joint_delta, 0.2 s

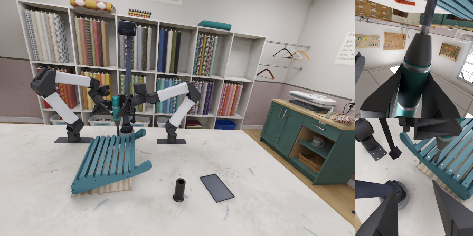R joints 139 -28 131 74 142 -101, 40 -72 196, 49 62 -62, 83 -56 10, 62. L joints 90 -30 142 -13 132 5, 170 -33 220, 67 -73 -12, 74 67 2, 37. Camera 990 135 556, -91 18 -37, 15 98 11

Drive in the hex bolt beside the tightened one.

L500500500501503503490
